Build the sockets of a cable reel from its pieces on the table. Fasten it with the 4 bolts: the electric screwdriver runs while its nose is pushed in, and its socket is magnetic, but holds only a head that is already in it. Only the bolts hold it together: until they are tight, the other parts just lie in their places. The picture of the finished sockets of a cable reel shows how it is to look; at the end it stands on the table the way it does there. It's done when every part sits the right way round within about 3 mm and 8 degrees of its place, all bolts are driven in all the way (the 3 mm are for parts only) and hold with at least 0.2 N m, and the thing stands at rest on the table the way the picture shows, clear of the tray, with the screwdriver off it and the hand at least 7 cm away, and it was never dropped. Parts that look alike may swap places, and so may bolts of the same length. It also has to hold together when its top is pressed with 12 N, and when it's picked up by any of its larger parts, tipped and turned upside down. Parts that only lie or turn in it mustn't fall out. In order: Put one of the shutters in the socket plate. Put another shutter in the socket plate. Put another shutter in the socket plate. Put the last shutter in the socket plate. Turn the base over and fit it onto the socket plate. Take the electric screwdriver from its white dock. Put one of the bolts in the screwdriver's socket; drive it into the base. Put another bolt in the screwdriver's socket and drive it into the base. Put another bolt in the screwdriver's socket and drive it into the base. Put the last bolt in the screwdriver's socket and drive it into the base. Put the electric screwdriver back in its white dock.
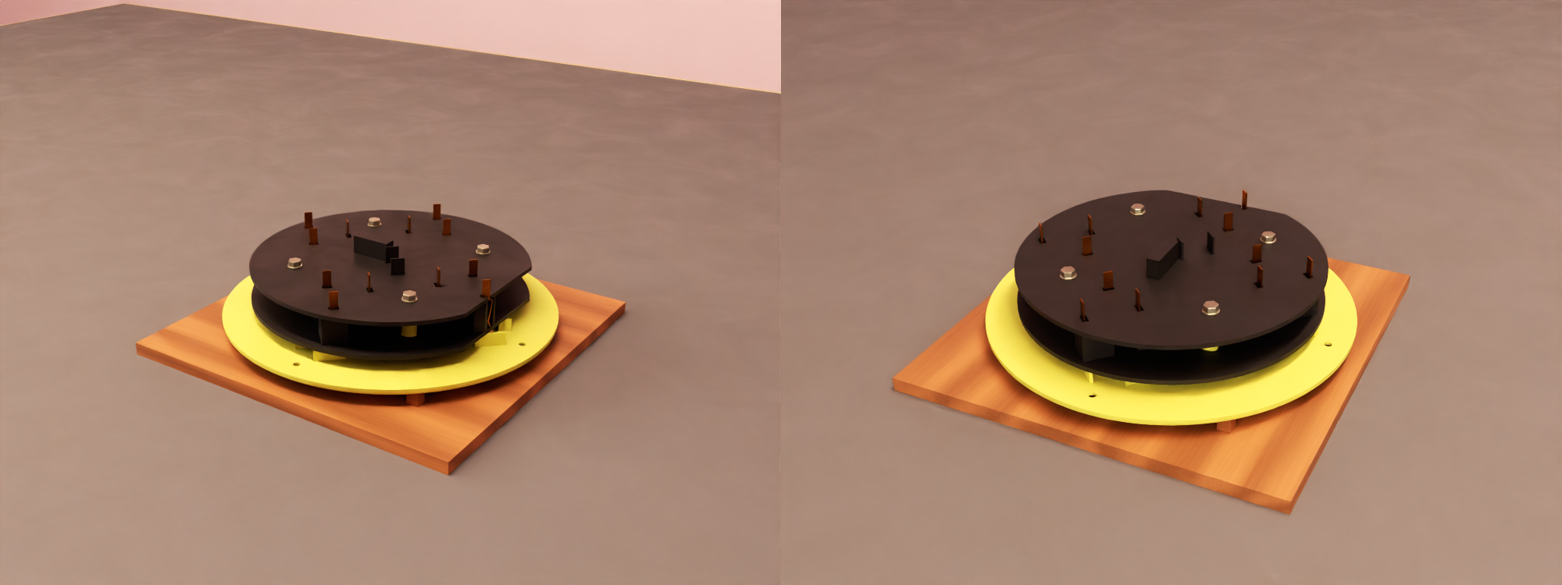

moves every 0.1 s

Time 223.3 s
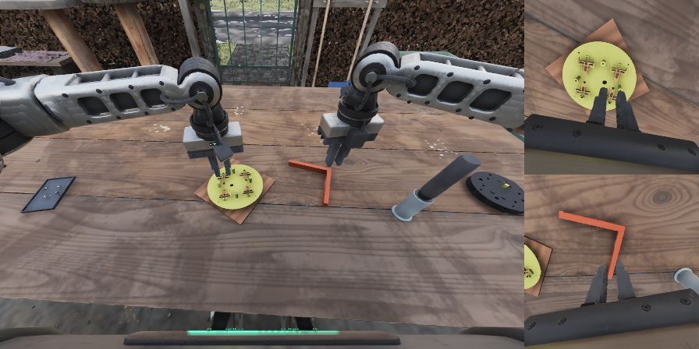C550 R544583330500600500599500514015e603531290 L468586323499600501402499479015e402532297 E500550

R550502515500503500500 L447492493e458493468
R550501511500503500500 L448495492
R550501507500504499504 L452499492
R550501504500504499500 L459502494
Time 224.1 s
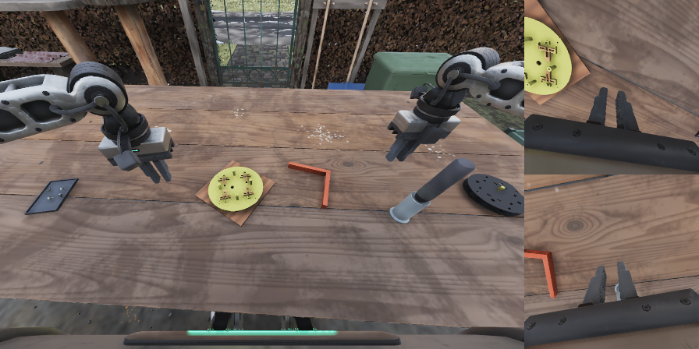C550 R589586337500600499600500504019e618532271 L435586317500600500402500479015e378533273 E500550

R550500500500504499500
R550501501500503500500
R551501500500503500505
R551501497500503500500
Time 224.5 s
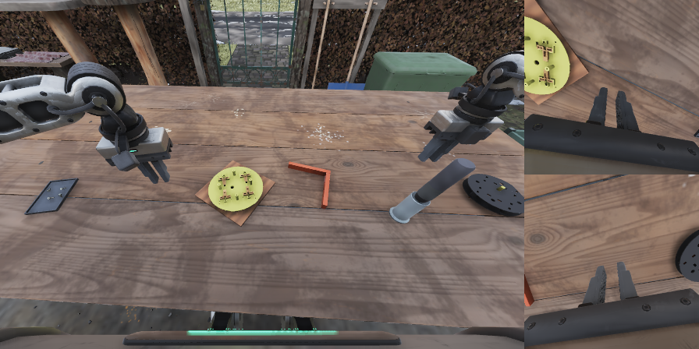C550 R608586337500600499600500499019e621532266 L434586317500600500402500479015e378533273 E500550

R550501494500503500500
R550501492500504499500
R549502489501504499500
R548503487501503500500
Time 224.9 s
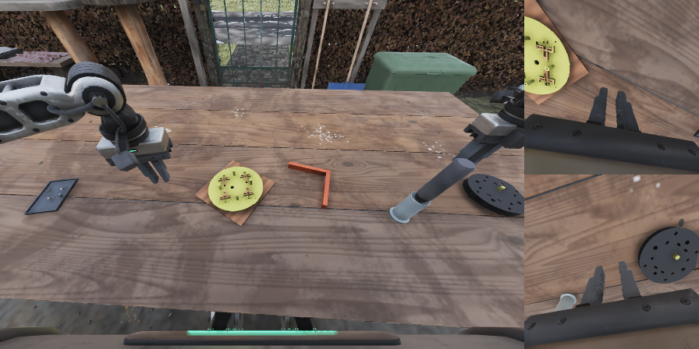C550 R634587334500600500600500493024e622532263 L434586317500600500402500479015e378533273 E500550

R548503486500503500500
R546503485500503499500
R541503485500503499500
R535504486
